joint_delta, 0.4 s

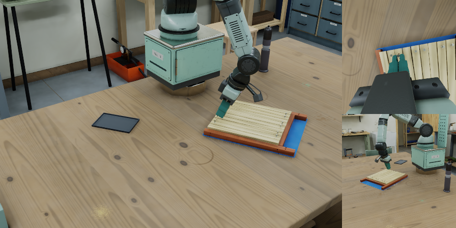R joints 24 55 25 117 127 -43 14, 344 -93 62, -30 -18 -94, -49 87 -1, 6. Camera 1258 -960 778, -71 50 -50, 58 82 0

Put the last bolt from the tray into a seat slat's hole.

R498505496499495504504494
